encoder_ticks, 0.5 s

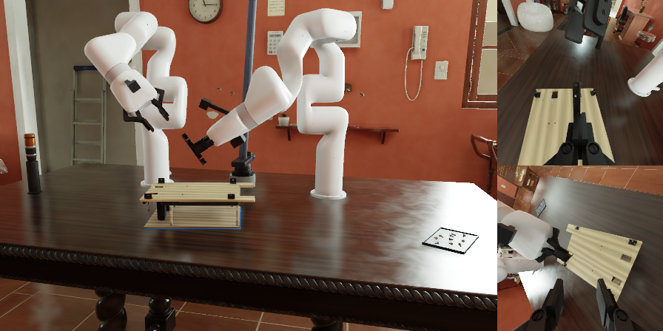R joints 8 -22 -2 137 45 67 -42, 419 -154 289, 1 66 -75, 49 -66 -57, 46. L joints -16 -8 46 140 86 52 -111, 400 -24 214, 0 -84 -54, -98 -10 16, 0. Camera 1505 368 386, -96 -22 -19, -22 97 1
2136,1801,2025,3604,2555,2810,1566,46,1863,1957,2571,3636,3027,2635,783,0

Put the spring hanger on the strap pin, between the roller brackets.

2015,1745,1965,3609,2376,2918,1731,62,1882,2008,2655,3565,2663,2475,760,0
